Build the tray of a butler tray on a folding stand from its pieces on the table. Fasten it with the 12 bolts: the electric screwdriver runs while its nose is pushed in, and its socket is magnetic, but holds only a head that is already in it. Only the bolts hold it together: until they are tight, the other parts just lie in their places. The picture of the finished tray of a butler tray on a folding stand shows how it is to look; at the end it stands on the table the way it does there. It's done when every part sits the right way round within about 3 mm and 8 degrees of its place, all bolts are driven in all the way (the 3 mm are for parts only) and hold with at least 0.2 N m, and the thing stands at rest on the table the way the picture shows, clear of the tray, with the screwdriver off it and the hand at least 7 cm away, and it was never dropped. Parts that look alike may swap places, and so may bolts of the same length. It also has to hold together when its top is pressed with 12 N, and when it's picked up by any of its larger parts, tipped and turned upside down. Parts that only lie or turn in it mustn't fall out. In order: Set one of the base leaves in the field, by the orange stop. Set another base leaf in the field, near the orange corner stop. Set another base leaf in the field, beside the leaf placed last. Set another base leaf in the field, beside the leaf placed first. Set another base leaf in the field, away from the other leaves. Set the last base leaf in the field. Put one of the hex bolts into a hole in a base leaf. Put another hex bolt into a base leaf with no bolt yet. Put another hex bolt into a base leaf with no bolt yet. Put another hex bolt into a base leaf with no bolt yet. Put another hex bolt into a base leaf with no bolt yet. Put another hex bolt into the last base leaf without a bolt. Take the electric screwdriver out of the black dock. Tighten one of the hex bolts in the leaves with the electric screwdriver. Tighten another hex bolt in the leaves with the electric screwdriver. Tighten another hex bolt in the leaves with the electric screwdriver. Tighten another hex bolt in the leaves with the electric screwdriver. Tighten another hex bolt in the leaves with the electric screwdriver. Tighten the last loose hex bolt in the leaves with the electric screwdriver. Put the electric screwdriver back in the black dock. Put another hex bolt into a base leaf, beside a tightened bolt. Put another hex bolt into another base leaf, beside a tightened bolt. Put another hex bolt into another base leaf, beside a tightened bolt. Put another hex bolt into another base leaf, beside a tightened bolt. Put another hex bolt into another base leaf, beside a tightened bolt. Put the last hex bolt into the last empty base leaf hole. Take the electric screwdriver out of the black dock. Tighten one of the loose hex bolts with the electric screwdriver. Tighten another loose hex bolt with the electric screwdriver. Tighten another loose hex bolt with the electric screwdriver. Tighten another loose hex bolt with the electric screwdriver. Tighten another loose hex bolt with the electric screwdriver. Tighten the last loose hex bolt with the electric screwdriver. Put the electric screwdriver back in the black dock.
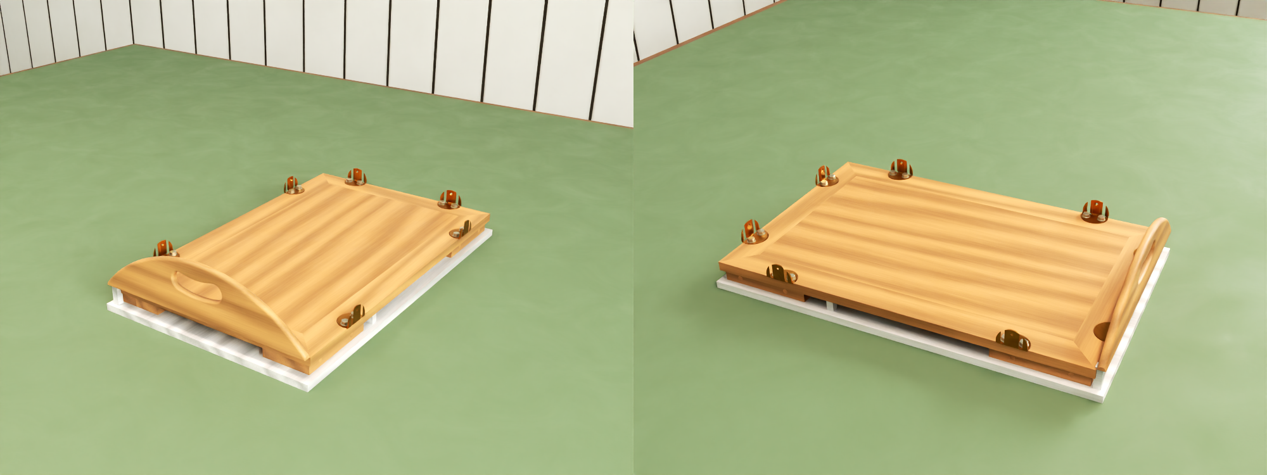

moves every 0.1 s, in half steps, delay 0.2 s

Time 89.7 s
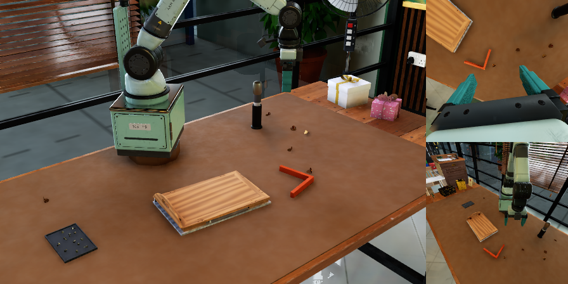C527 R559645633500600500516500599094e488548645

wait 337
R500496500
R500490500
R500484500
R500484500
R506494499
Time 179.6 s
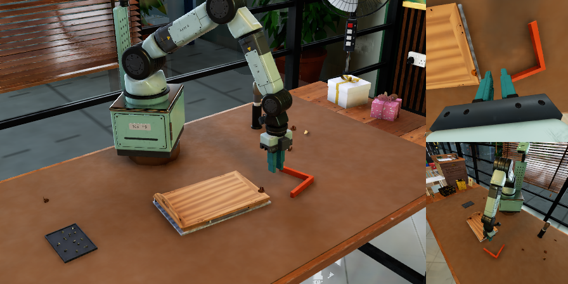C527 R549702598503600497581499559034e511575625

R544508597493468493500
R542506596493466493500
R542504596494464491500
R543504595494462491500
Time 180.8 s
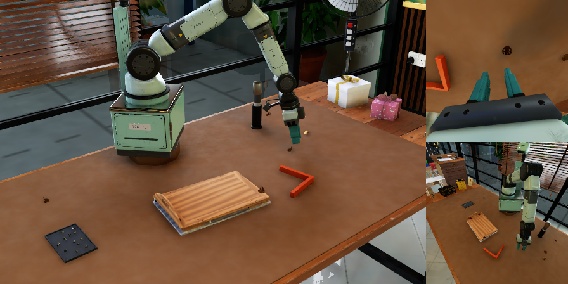C527 R575706655524597495521500598034e519580660

R542508596499472492500
R541508601500476493500
R541506598502482494500
R538506588501488496500
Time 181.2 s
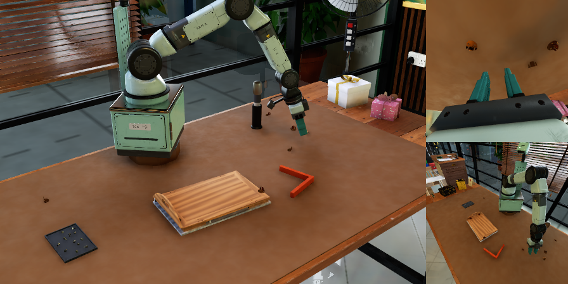C527 R584707675531595500499500600034e520585670

R531506574500492497500
R520510548501496498500
R509516526
R501516508
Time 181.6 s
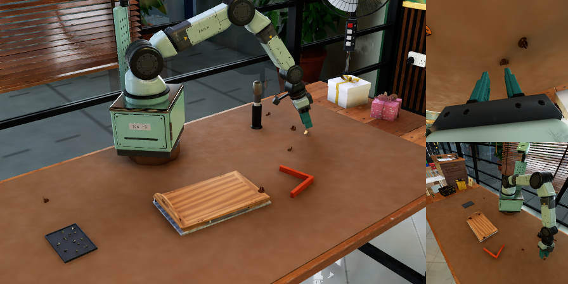C527 R592709693534594504489500599034e521592679

R498514503
R500508500
hold
hold
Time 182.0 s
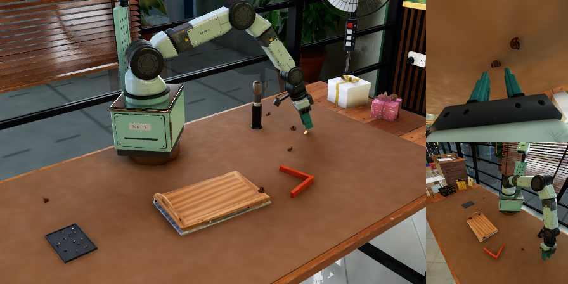C527 R593712697534594505488499599034e521595681

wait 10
R497504500
R494508501
R493512500
R493512500500498500500
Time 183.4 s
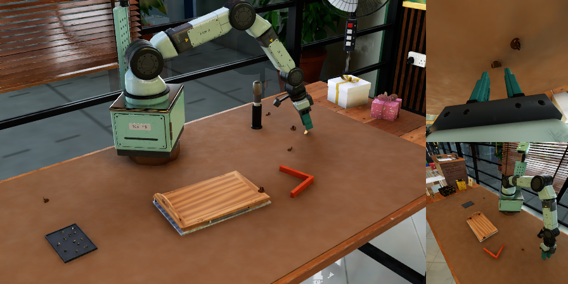C527 R593712697534594505488499599034e521595681

R493512500
R496510502
R499510502
R500512500
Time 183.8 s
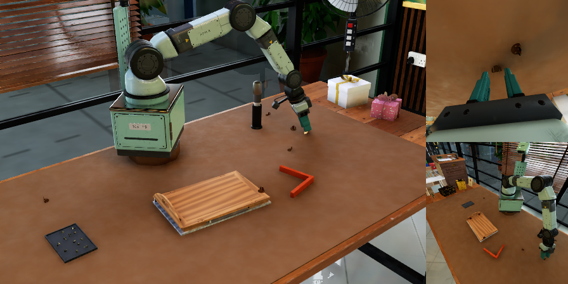C527 R591715697534594505487499599034e522597682

R500512500
R500510500500498500500
R500506500
R501506498
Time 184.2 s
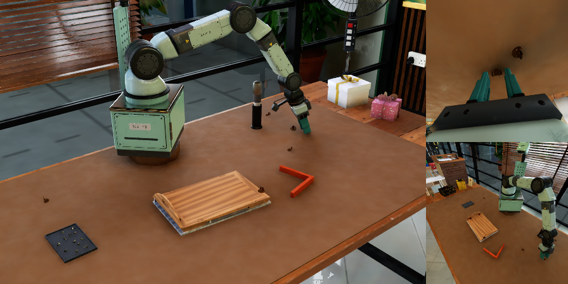C527 R591717697534594505487499599034e522598682

hold
R500504500
R500502500
hold
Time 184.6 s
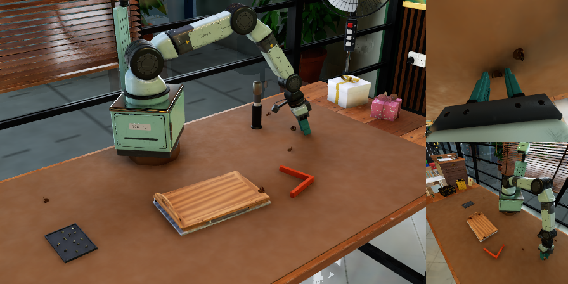C527 R591718697534594505486499599034e523599681

hold
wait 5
R500500500500500500466
hold
hold
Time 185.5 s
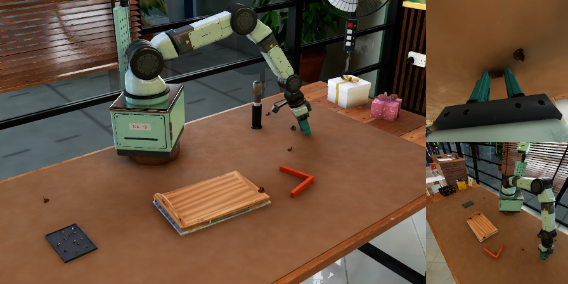C527 R591719697534594505486499599034e523599681

hold
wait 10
R500496500
R500492500
R500484500
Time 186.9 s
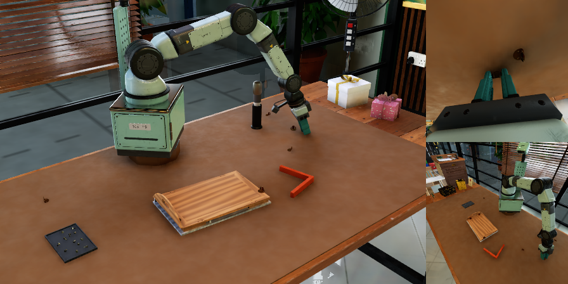C527 R591719697534594505486499599022e523599681

R497480498
R488480486499500502500
R476482468
R458488445500500507500
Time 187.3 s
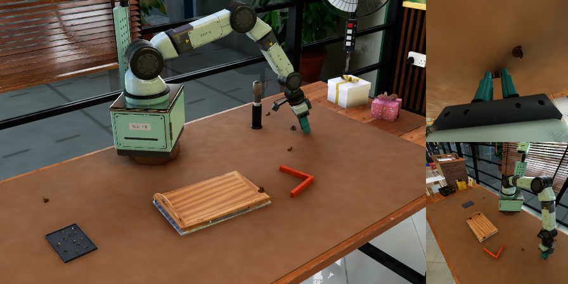C527 R591716697534594505486499599022e522597681

R443492428498500513500
R433494418498500520500
R429494420497500525500
R430496418496502529500
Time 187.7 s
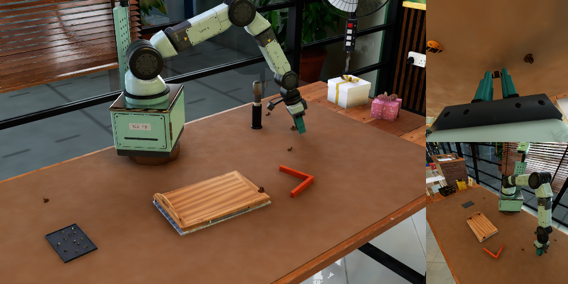C527 R583713687529595504487500599022e521590674

R432496417496502534500
R435496419495500538500
R436494420495500538500
R439496424495500538500
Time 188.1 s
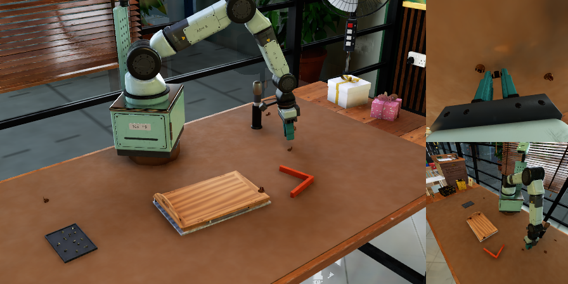C527 R567712667507600501487499599022e521584658

R439496427495502538500
R438494429494502540500
R444492431494500540500
R446494432495500538500
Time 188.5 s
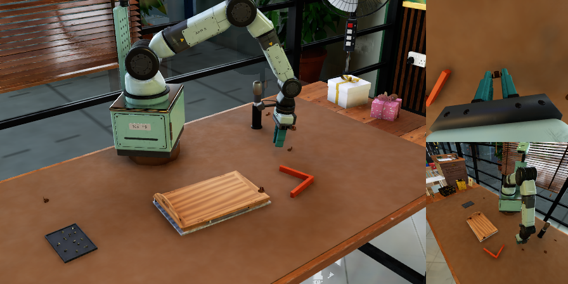C527 R555711653482598498488499599022e522585651

R447494430495502538500
R448494428495502538500
R451494428497500539500
R450492422495500541500
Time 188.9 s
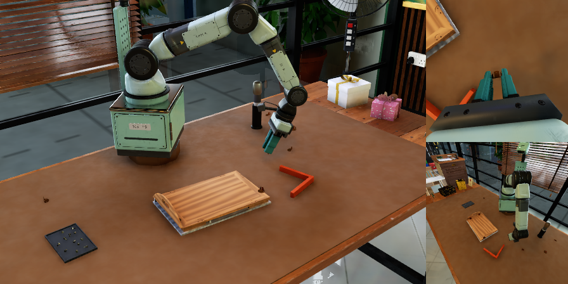C527 R544709639456590495489500599022e523589644

R451492421495500538500
R450490415494500535500
R449488410496502537500
R447486406496500534500
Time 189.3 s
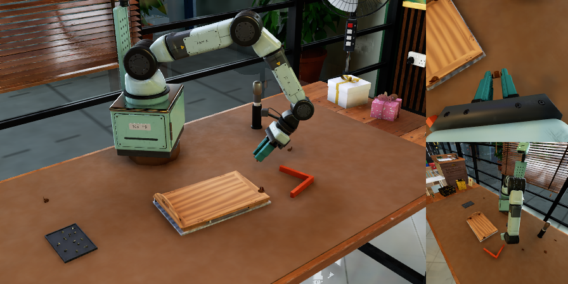C527 R533708623433574493489500599022e526598637

R442486409496500529500
R430488418497500525500
R425490437497500518500
R426500459499500512500
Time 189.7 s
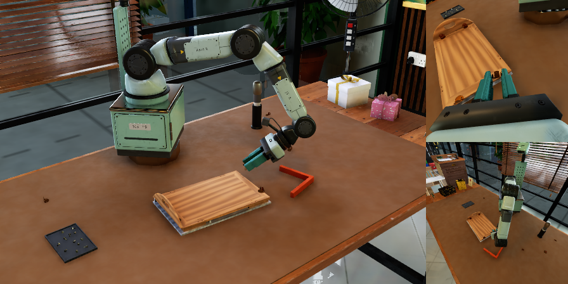C527 R522705604417556492490500599022e526607629

R439508479500500507500
R464518492
R488524496
R498522499
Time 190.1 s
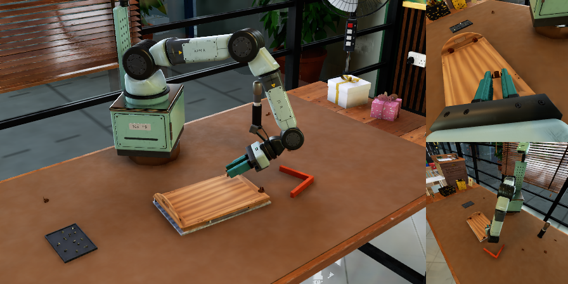C527 R507705594412547492490500600022e524607624

R498516499
R500508500
hold
hold
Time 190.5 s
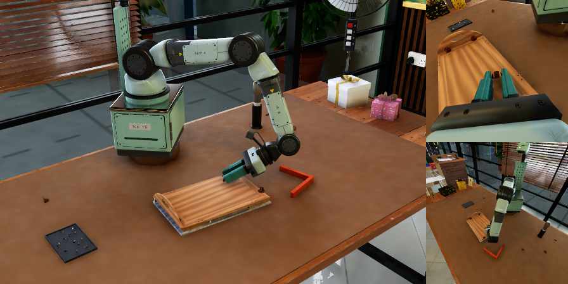C527 R505709593412547491490500600022e525610623

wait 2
R500502500
R500504500
R500506500
hold
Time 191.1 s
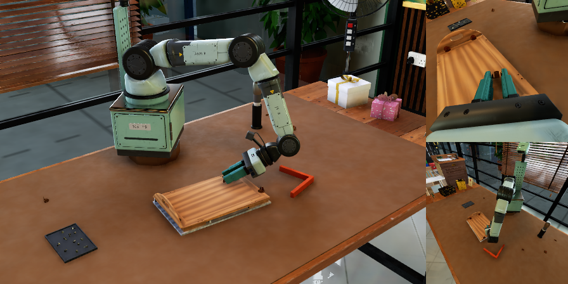C527 R505710594412547491490500600022e525611623

R500502500
R500502500
hold
R500502500
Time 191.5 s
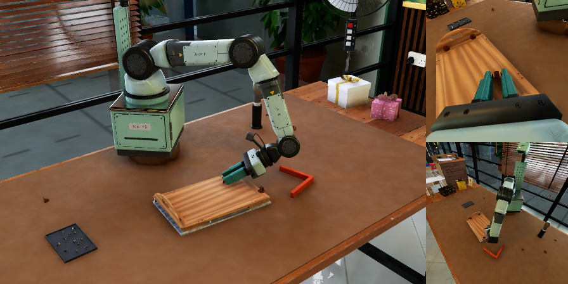C527 R505710594412547491490500600022e525612623

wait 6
R500500500500500500515
R500500500500500500512
hold
hold
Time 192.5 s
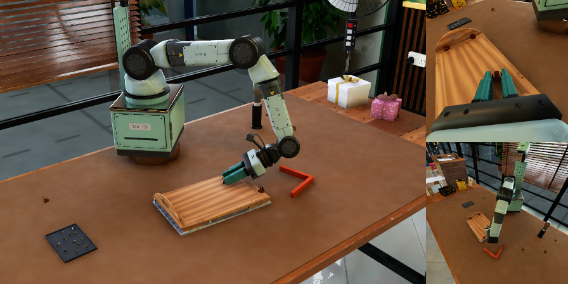C527 R505711594412547491490500600023e525612623

hold
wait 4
R499498502
R499494502
R500486500
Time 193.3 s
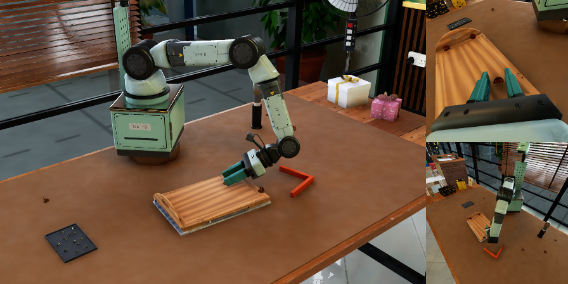C527 R505711594412547491490500600034e525612623

R500480500
R500480500500494497500
R500484500500488493479
R502486501502480487500
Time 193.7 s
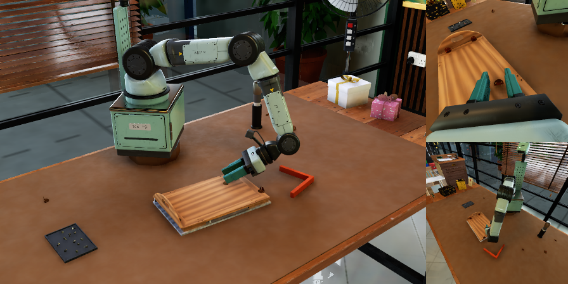C527 R505708594412547491490500599034e525609623

R500488503503474482500
R502490504505470479500
R501492506507470480500
R503496507508468479500
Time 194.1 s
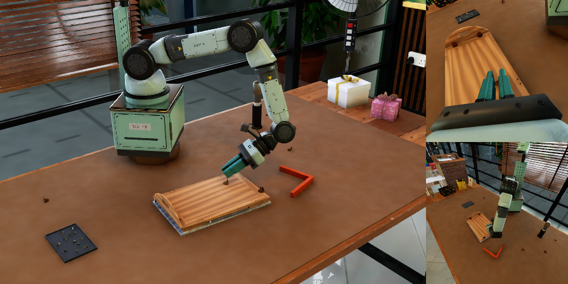C527 R505705594422558477471500596013e523597629

R501498508510468480500
R501498508510468480500
R501498508511468481500
R503498507513468482500
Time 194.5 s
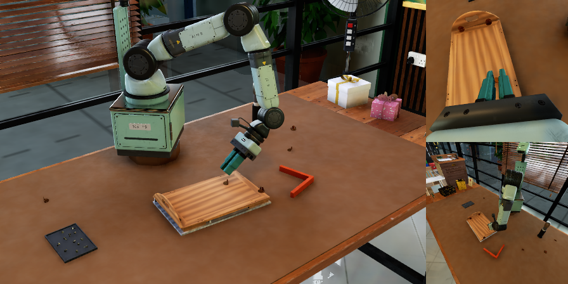C527 R505704595436569466453500588013e521589633

R501500506514468483500
R500500507514468483500
R500500507514468483500
R503500507516468484500
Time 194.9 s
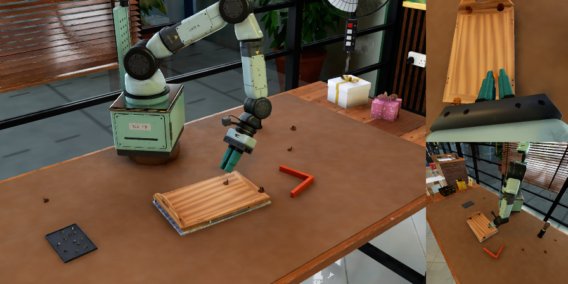C527 R506704597457581460431500572013e517578638

R501500508518468486500
R500498507518468488500
R503498507518468488500
R503498507520468490500
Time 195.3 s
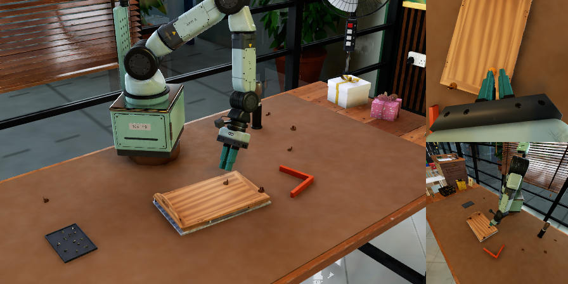C527 R506704598473588461418500557013e514574641

R501498508521468491500
R500500507521468491500
R500500507520468492500
R501500508521468495500e500500500
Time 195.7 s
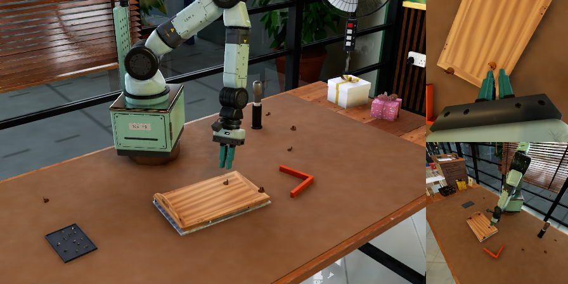C527 R506704600488595470407500536013e512571643

R501498508521468495500
R501498508522470496500
R501498508522470496500
R504502505521472498500
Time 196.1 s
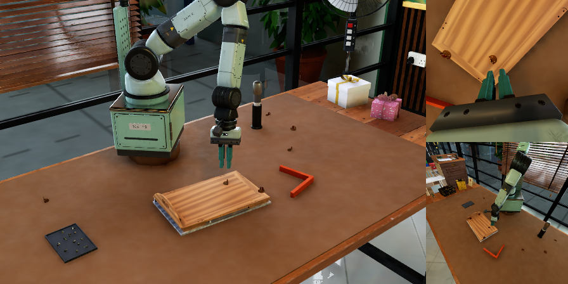C527 R507703602498599485401500511013e512570642

R502506501517474500500
R502510494513482502500
R501516488509488501500
R501516488
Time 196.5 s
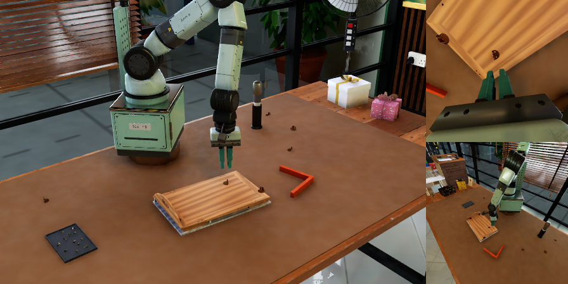C527 R507704603500600497400500494013e510570636

R501512491
R501508496
R500504497
hold
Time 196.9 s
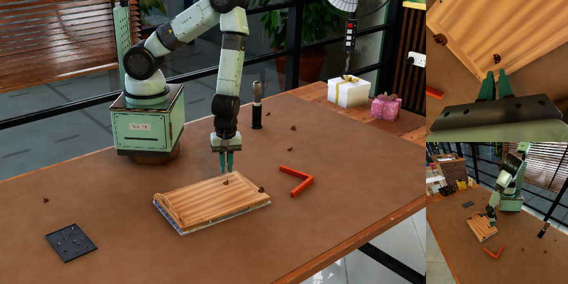C527 R507707601500600500400500490013e512573632

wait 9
R501500498500498500500
R503504492
R503508485500496500500
R502514477500496500500
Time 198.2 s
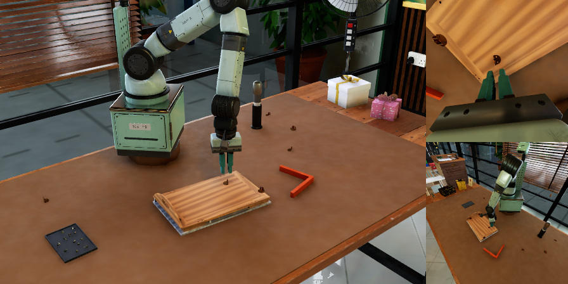C527 R507707600500600500401500490013e512573631

R501518478500496500500
R500520486500496500500
R502516494500496500500
R500514497
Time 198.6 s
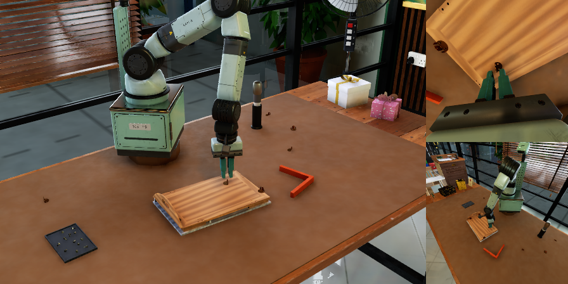C527 R508710596500600500401500487013e513577628

R500510500
R500506500
R502504501
hold
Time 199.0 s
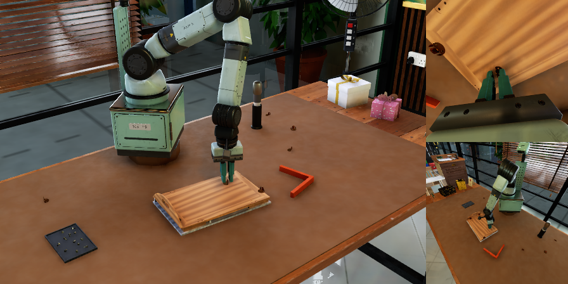C527 R508713596499600500401499486013e514579626

R500502500
hold
R500502500500500500487
hold
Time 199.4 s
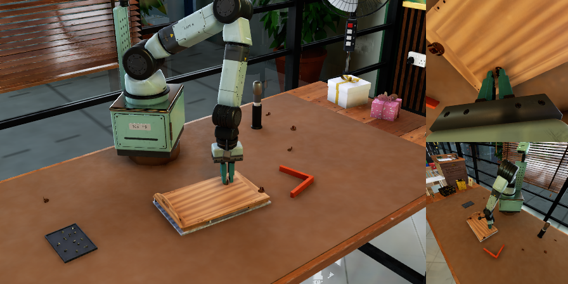C527 R508714596500600500401500486013e514579626

R500500500
hold
hold
hold
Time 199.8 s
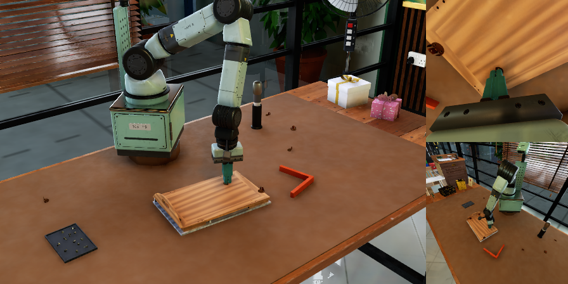C527 R508714596500600500401500486001e514580626

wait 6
R500496500
R500492500
R500488500
R502482501
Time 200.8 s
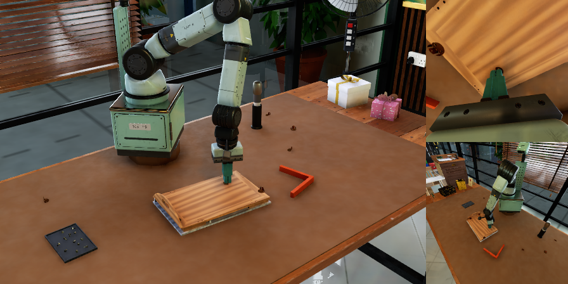C527 R508713596500600500401500486001e514579626

R506478512500496500500
R510476524500490500500
R514480535500482500500
R519484543500474500500
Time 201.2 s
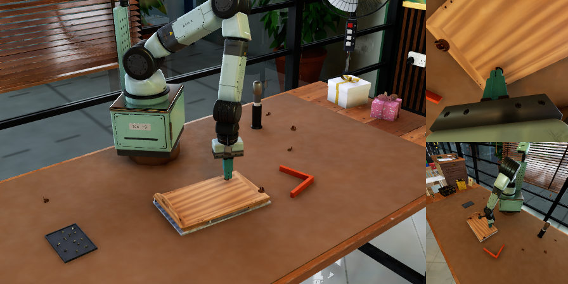C527 R509710597500600500401500484001e513576629

R521488550500468500500
R522488552500466500500
R523488551500470500500
R522490545500476500500
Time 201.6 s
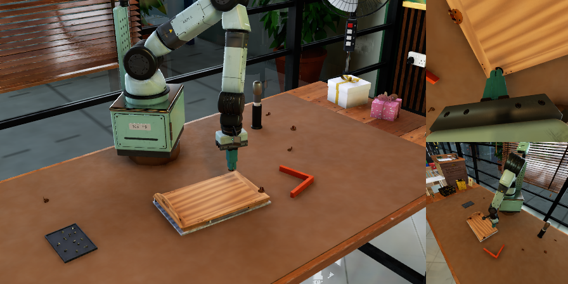C527 R513706608500600500408500462001e512571638

R519502526500486500500
R515516503500494500500
R511518491
R507512490
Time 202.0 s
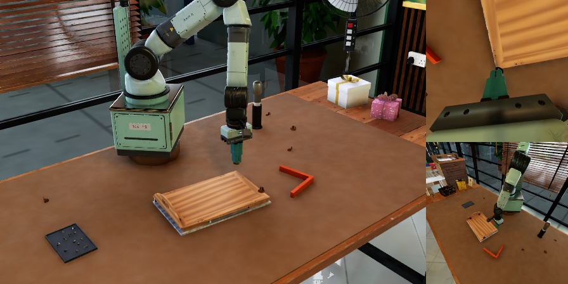C527 R517706613500600500413500451001e512571642

R505506493
hold
hold
hold
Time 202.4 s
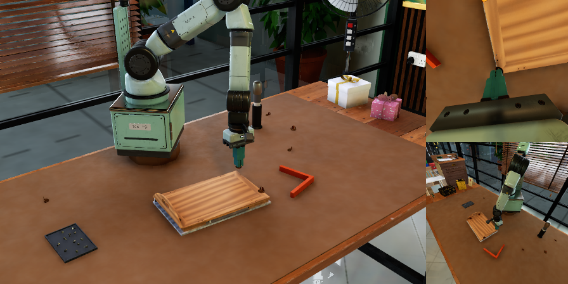C527 R518708612500600500413500451001e514573641

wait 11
R501500498
R505502493500498500500
R508506489
R514512483
R516514482
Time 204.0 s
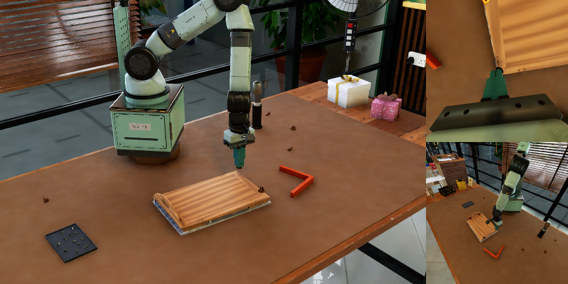C527 R519708611500600500413500451001e514573641

R513516485500498500500
R509514491
R505512496
R502508497
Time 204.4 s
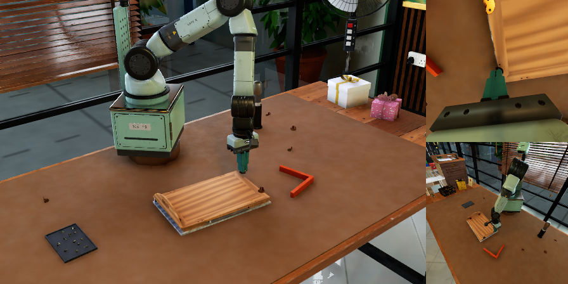C527 R522711608500600500413500450001e516577640

R501506498
R502504501
R502504501
hold
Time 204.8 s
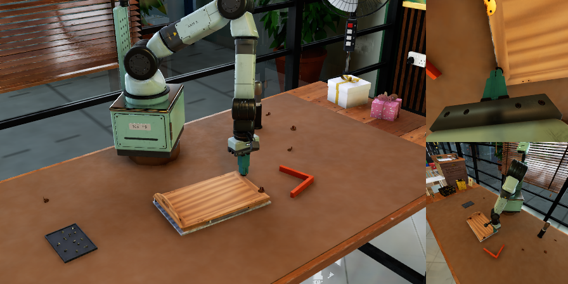C527 R522713607500600500413500450001e517579639

hold
R498500499
hold
hold
hold
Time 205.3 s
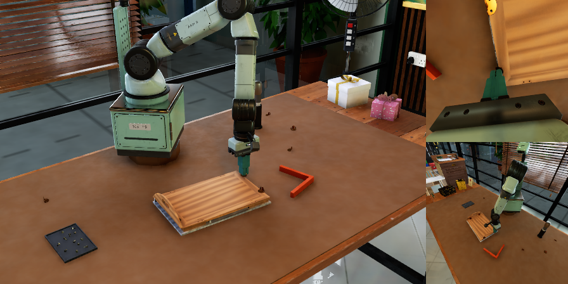C527 R522713607500600500413500450001e517579638

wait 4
R500502500
hold
R501502498
hold
R500502500
